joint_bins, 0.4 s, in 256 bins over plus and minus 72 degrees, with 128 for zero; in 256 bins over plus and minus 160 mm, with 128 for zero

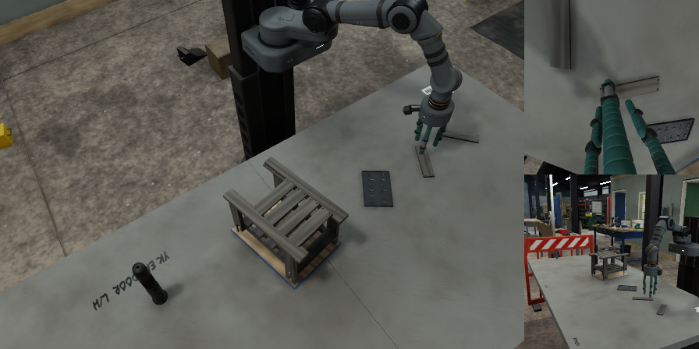R joints -36 14 65 82 -9 38 -77, 586 260 45, 0 1 -100, 100 -1 0, 58. Torso joints 810. Base. Camera 1175 -680 1242, -54 26 -80, 53 84 -8

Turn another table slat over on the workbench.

120 136 127 134 130 121 172 116 128 128 128 128
